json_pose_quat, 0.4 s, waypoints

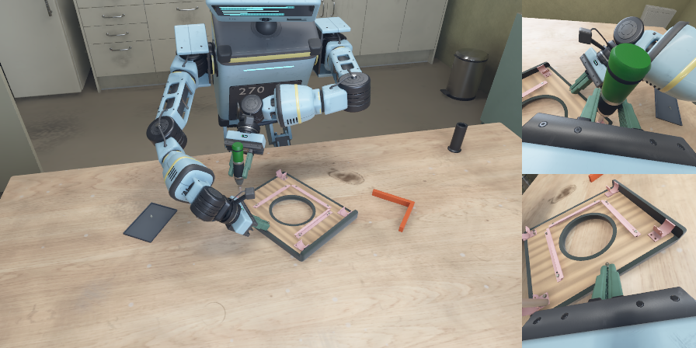R 625 -106 35, -16 74 -66, 97 22 1, 2. L 522 -161 156, 76 -35 -55, -43 -91 -1, 31. Base. Camera 1480 -264 876, -79 14 -60, 18 98 -1
{"right": {"position": [0.625, -0.106, 0.035], "rotation": [0.322, -0.567, -0.713, -0.260], "gripper": 0.002}, "left": {"position": [0.522, -0.161, 0.156], "rotation": [0.101, 0.859, -0.193, 0.463], "gripper": 0.031}, "base": [0.000, 0.000, 0.000]}

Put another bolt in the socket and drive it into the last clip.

{"right": {"position": [0.625, -0.107, 0.030], "rotation": [0.320, -0.568, -0.714, -0.255], "gripper": 0.000}, "left": {"position": [0.524, -0.160, 0.172], "rotation": [0.101, 0.860, -0.194, 0.462], "gripper": 0.000}}
